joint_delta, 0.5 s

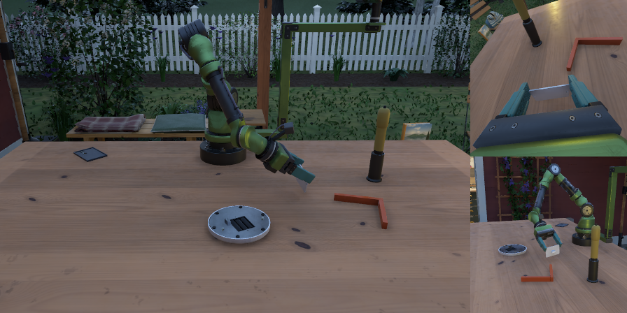R joints 24 40 40 121 35 52 37, 298 237 80, -23 80 -55, 97 20 -11, 77. Camera 1311 31 539, -92 1 -38, 1 100 0

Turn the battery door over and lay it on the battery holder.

R643707538468492602259490
